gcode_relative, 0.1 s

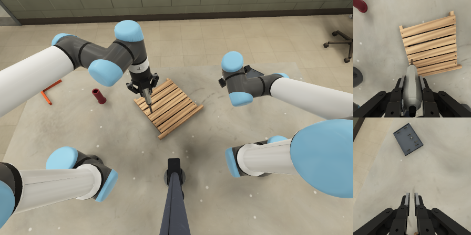R 431 -310 145, 32 -29 -90, -90 -38 -19, 10. L 335 107 250, -3 -1 -100, 38 -93 0, 27. Camera -97 -3 844, 45 -2 -89, -5 -100 0

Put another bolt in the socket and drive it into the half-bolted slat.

T1 G91 G1 X11.9 Y-19.1 Z-2.2 A2.3 B1.1 C-6.1 S10.0
T2 G91 G1 X-1.9 Y3.5 Z-2.6 A0.0 B-0.1 C0.2 S16.8
